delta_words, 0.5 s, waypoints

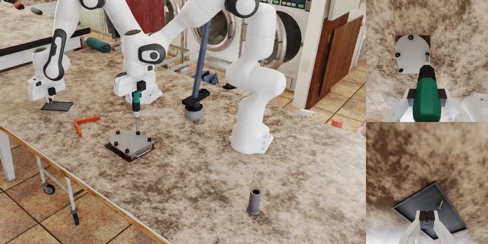R -712 889 1737, 1 100 0, 64 0 77, 2. L -195 691 1395, -1 100 1, 70 0 72, 33. Camera 924, 1 51 86, 100 -2 0

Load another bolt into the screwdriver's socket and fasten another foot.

R away 1 open 2 L up 2 away 2 tipaway 0 close 33
